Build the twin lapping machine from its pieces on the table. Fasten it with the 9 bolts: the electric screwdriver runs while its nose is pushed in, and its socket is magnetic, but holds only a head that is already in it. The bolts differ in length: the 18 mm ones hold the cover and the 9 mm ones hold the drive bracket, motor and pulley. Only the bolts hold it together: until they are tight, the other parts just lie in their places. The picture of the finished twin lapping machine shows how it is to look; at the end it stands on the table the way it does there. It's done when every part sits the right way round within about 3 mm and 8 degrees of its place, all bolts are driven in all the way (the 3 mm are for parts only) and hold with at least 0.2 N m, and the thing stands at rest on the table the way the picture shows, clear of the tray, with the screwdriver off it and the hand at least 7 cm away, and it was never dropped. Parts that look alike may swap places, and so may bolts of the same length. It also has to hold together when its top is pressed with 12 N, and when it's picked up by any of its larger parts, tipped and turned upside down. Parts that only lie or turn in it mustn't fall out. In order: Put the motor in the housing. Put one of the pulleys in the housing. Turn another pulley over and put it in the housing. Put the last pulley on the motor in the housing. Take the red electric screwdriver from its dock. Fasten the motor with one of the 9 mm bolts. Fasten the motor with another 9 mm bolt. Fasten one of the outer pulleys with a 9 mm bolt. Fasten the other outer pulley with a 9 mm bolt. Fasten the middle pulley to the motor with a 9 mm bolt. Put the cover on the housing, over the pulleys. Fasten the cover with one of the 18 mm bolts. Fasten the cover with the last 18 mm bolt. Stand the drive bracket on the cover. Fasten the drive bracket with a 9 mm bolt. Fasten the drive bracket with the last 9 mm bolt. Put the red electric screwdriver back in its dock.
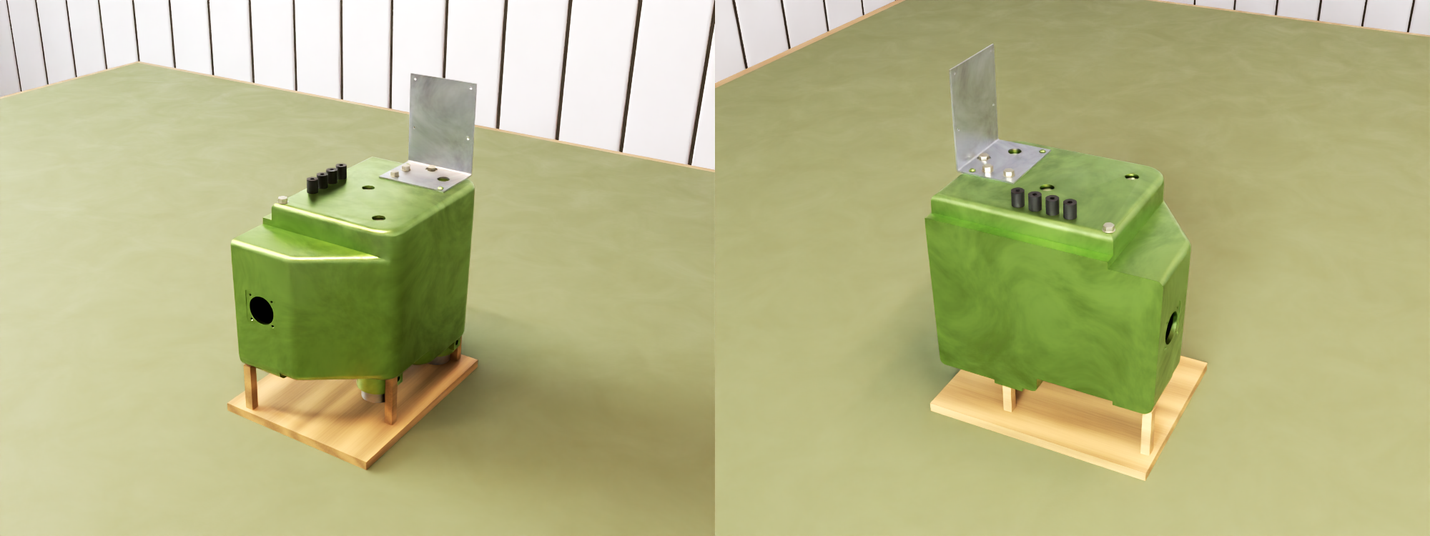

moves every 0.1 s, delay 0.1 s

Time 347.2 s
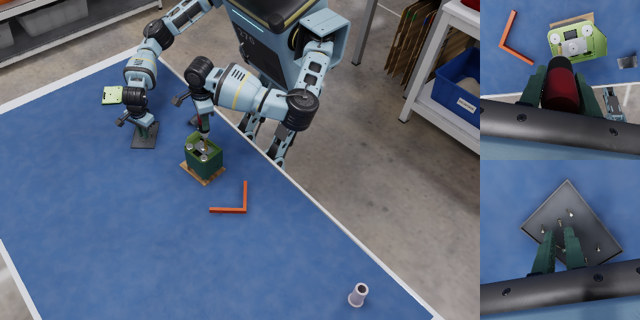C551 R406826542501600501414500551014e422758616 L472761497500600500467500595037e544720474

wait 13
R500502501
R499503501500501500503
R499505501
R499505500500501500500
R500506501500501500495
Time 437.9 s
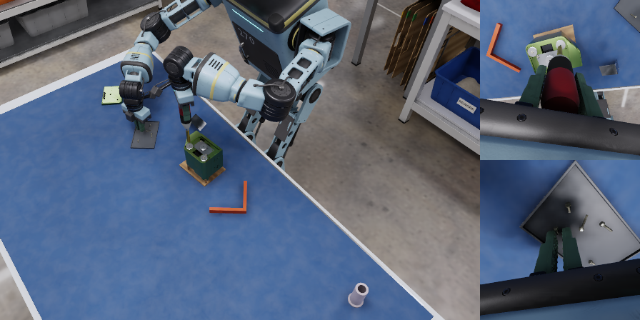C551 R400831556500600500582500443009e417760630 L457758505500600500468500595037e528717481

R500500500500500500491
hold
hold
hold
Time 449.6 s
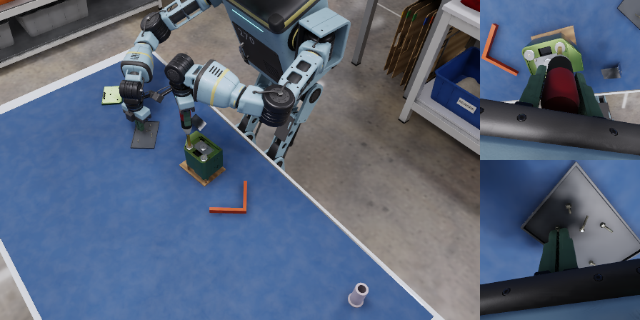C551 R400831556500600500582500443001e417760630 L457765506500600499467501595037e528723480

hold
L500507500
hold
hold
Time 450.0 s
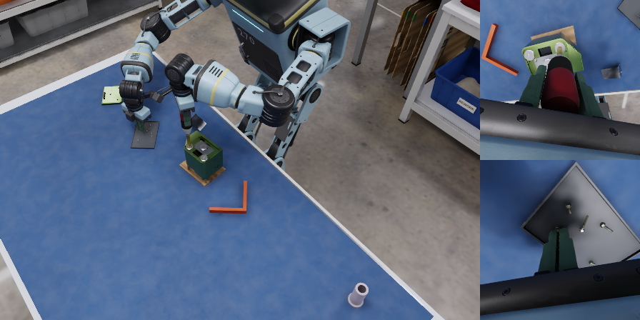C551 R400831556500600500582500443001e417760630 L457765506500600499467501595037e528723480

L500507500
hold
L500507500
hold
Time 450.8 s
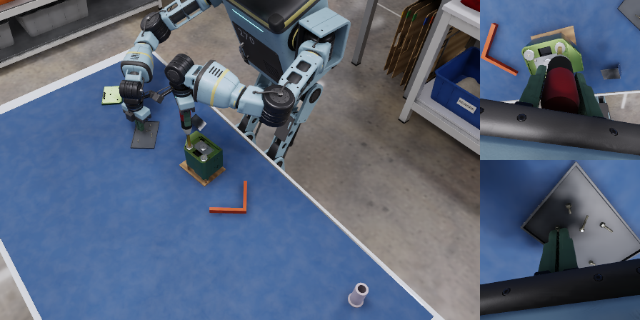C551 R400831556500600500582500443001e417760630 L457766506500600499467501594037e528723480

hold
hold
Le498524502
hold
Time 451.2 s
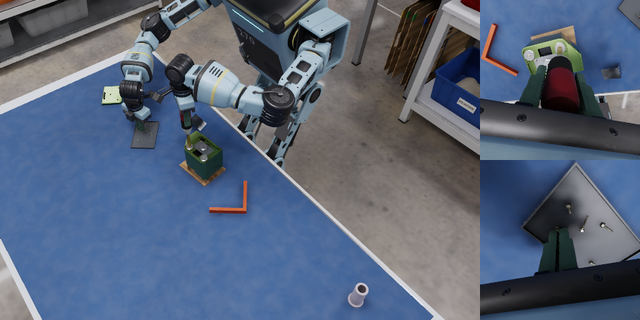C551 R400831556500600500582500443001e417760630 L457766506500600499467501595037e528723480

L500505500
L500501500e502497499
L500496500
L500493500e501488499
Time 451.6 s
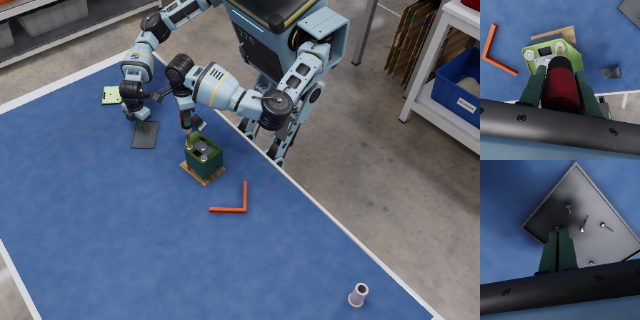C551 R400831556500600500582500443001e417760630 L457765506500600499467501595037e528728481

R500499500 L501492500
R500495501 L501489500e501486500
R502490500500501499500 L500489501500499500500e500484501
R504486499500503497500 L497488503500498500500
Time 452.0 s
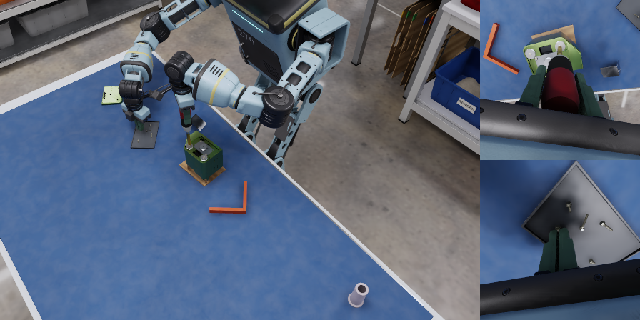C551 R400830556500600500582500443001e416759630 L457762506500600500468500595037e528723480

R507486498501506494500 L495486508500495500500e493487504
R509487496501509491500 L491483514500490500500
R513488495501511488500 L487483520500486500500e485479512
R514488494500512487500 L485484524500484500500
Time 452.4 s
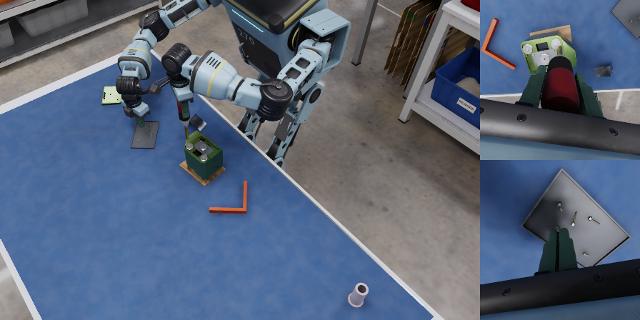C551 R402824555508600500577494436001e416758629 L455757509500600500460500592037e525717482

R514490493500513487500 L484486526500482500500
R515493494501513487500 L484488527500482500500
R515491492501513487500 L483486526500483500500
R515491492501513487500 L485487524500484500500
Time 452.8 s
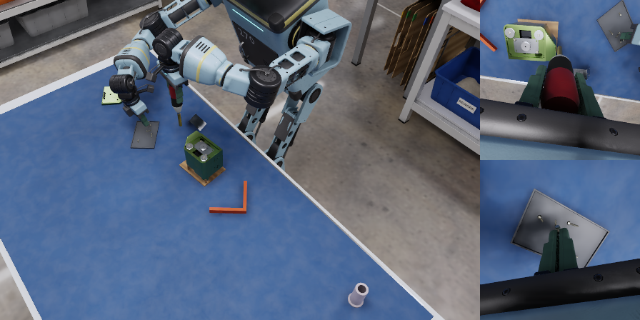C551 R408820553526596498561482423001e417757627 L448751520500600500438500578037e517711489

R515491492500513487500 L488489520500487500500
R514489491500513487500 L491492514500491501500
R514489491500513487500 L494495508500494501500
R514489490501513487500
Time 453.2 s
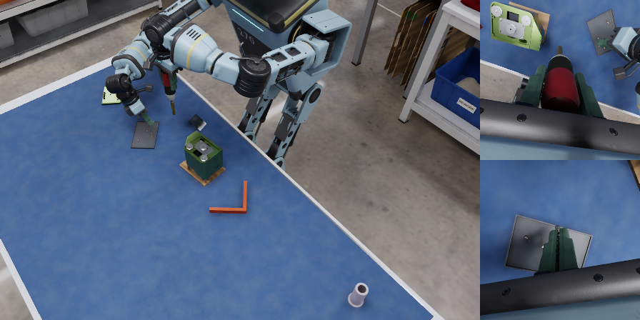C551 R414815549544590492540472413001e418759625 L442746528500600500424500565037e510708496

R513490491501513486500
R513490491500513486500
R513490492500513487500
R513489492500513487500
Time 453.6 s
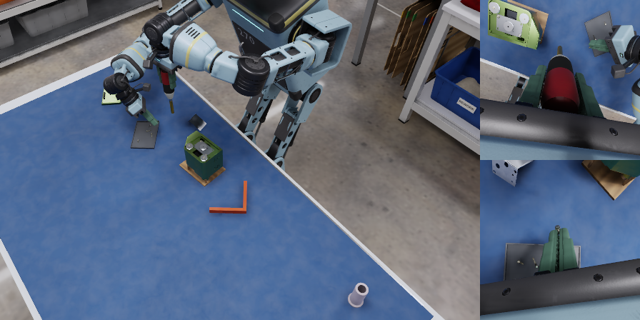C551 R420811545558579483517468407001e419761625 L442746529500600500422500563037e510707496

R513489492501513487500
R513489492501513487500
R512489491500513487500
R512489491500513487500
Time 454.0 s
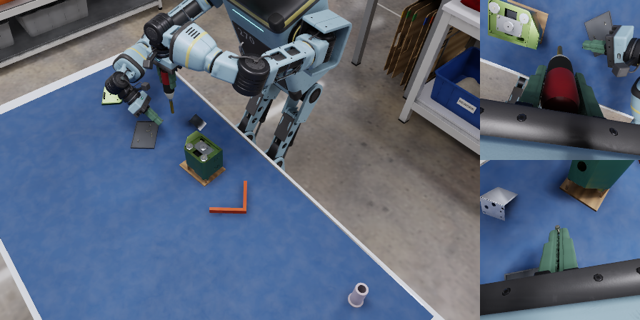C551 R426806542568568471492468406001e420764628 L442746529500600500422500563037e510707496

R512489491500513487500
R512489491500513487500
R512489492500513487500
R511488492501513487500
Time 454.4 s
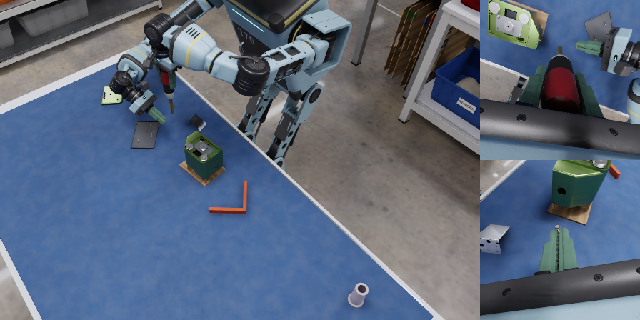C551 R431801538573554458468473409001e422769632 L442746529500600500422500563037e510707496

R511488491501513486500
R511488491500513486500
R511489491500513487500
R510488491500513487500
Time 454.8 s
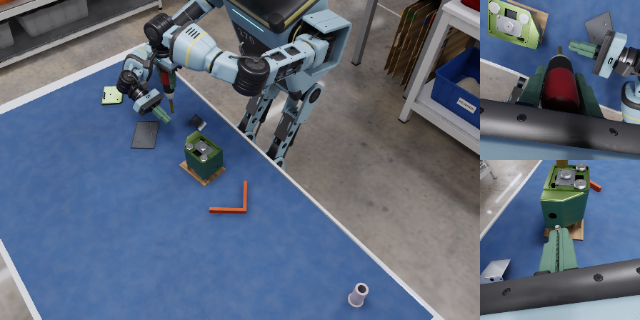C551 R436796534573540444446483417001e425774637 L442746529500600500422500563037e510707496

R510489492500513487500
R509490493500512488500
R507492494500510490500
R505495495500507493500
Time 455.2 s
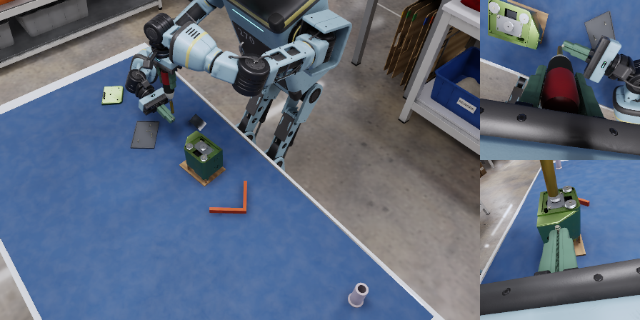C551 R440792531567527431430495429001e428779642 L442746529500600500422500563037e510707496

R503497497500504496500
hold
hold
hold
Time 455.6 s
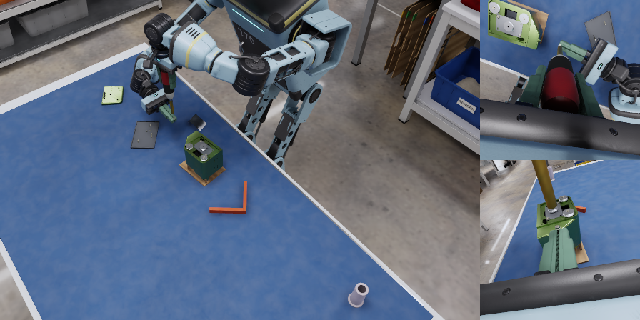C551 R442790530564523427425500434001e429781643 L442746529500600500422500563037e510707496

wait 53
L500504501
L500510501
L501513500e501503498
L502511500
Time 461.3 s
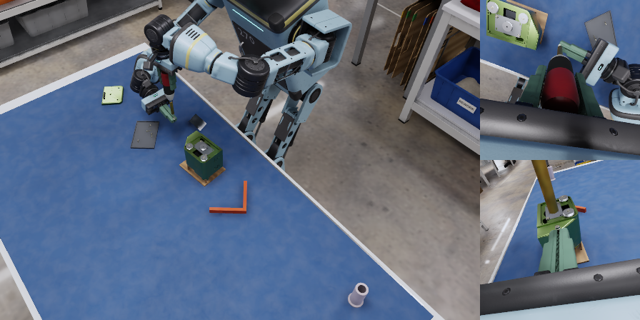C551 R442790530564523427425500434001e429781643 L441748529500600500422500563037e510709496

L501507500
R500500500 L501503501
L500500501
L500500500
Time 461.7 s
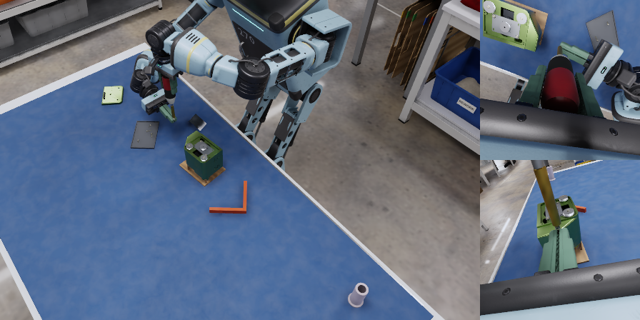C551 R442790530564523427425500434001e429781643 L442752529500600500422500563037e510710495

L500501500
hold
hold
hold
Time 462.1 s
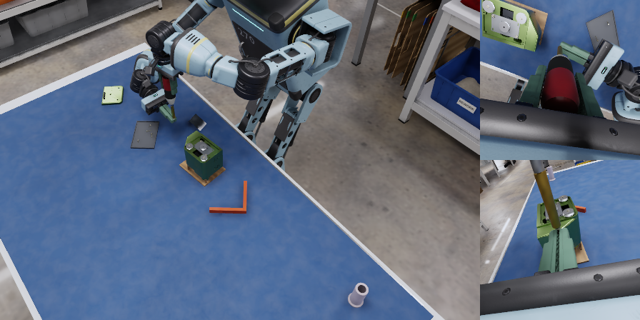C551 R441790530564523427425500434001e429781643 L442753529500600500422500563037e510710495

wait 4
L500498500500502499500
L500499500500509499500
L500500500500515500500
L500500500500518500500
L501499500500518500500
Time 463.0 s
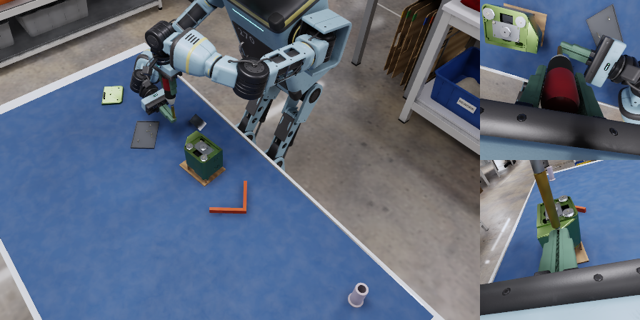C551 R441790530564523427425500434001e429781643 L442753529501600500430501572037e510710496

L501500501500519500500
L500500501500519500500
L499500501500518500500
L498500500500518500500
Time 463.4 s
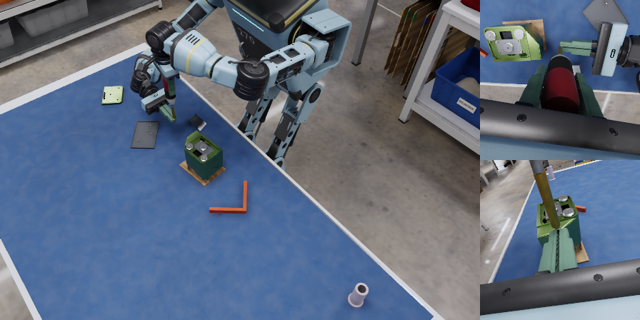C551 R442790530564523427425500434001e429781643 L442753529501600499453501588037e510711495

L499500499500519500500
L500500499500519500500
L502499499500518500500
L502499500500518500500
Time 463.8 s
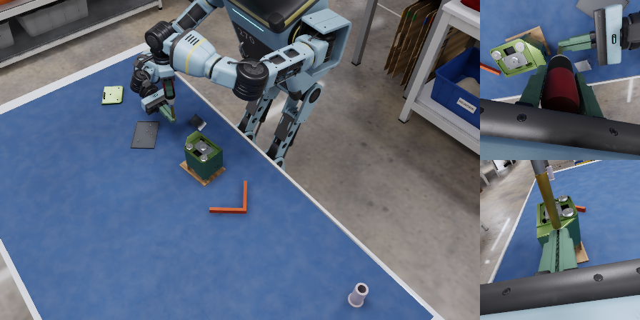C551 R441790530564523427425500434001e429781643 L441753529500600500480500598037e509711496

L501500501500518500500
L500500501500518500500
R500499500500500500500 L499499501500519499500
L500499500500513499500
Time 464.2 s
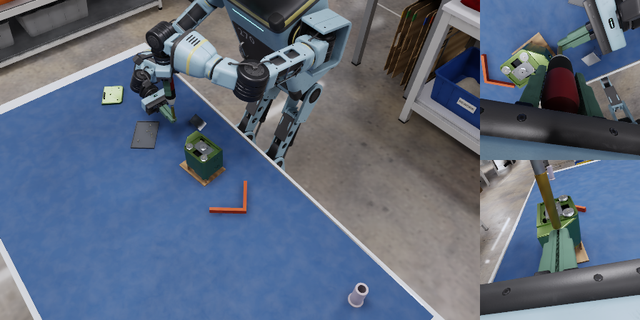C551 R442790530564523427425500434001e429781643 L442753529500600500506500600037e510712495

L500500500500492500500
L501500500500472501500
L501499500500462500500
L500499500500460500500
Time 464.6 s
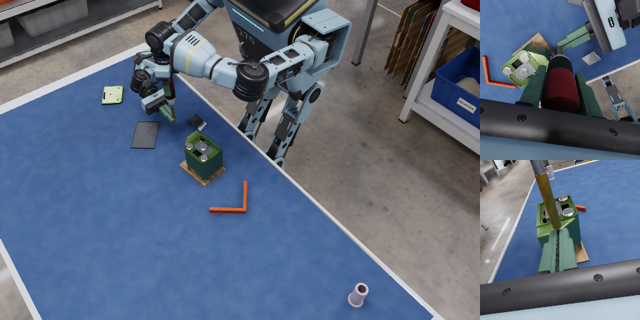C551 R442790530564524427425500434001e429781643 L442753529500600500498500600037e510712495

L500500500500461500500
L500500501500461500500
L500499500500460500500
L500499500500469500500
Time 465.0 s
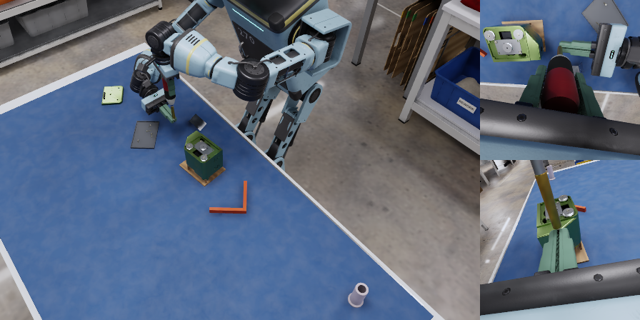C551 R442790530564524427425500434001e429781643 L442753529500600500449500586037e510711495

L501499500500485500500
hold
hold
hold
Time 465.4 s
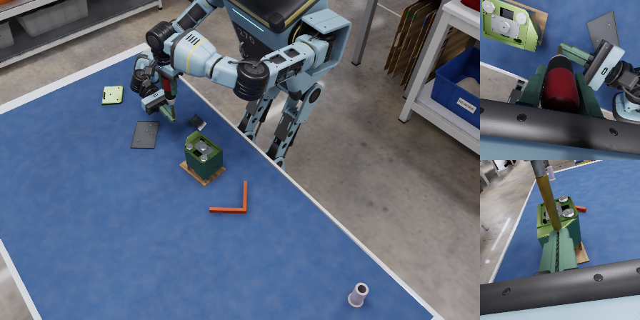C551 R442790529564523427425500434001e429781643 L442753529500600499422500563037e510711495

Le498507500
hold
hold
R499499500500500500514
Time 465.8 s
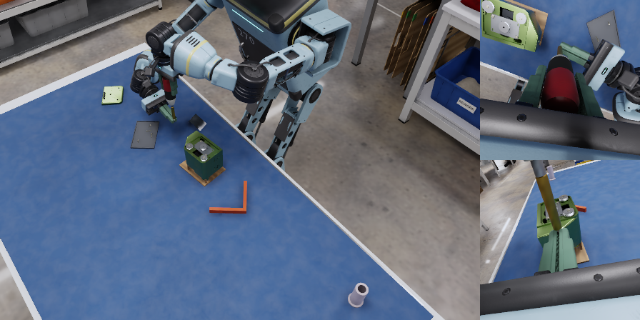C551 R442790529564523427425500434001e429781643 L442754529500600500422500563037e510713495

R500501501500500500512
hold
hold
hold
hold
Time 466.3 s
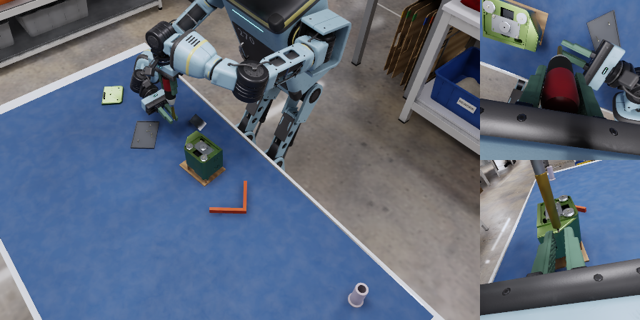C551 R442790530564523427425500434013e429781643 L442753529500600500422501563037e509713495

hold
hold
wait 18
R499499501 L500498500
R497499503 L500497500
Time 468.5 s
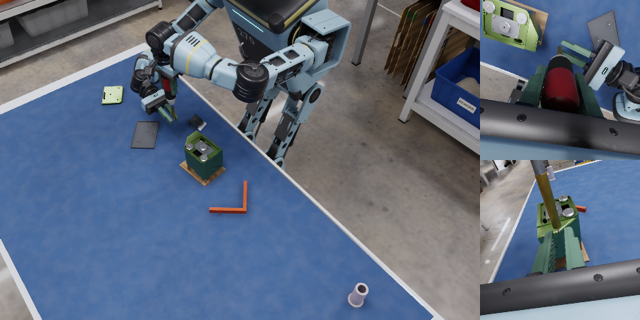C551 R442790530564523427425500434013e429781643 L442753529500600500422501563037e509713495

R493497508 L500496500
R490496513 L500495500
R487495516 L503495499500502500500
R488496515 L508496495500504500500
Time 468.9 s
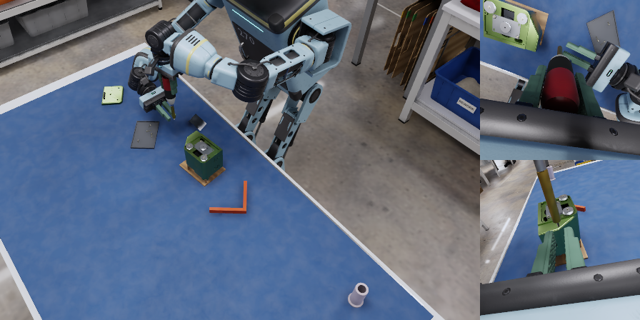C551 R439789533564523427425500434013e428780646 L442752529500600499422501563037e509712495

R490497513 L514499489500507500500
R495498507 L520502482501511500500
R498499503 L525505478501515500500
L527506475500516500500
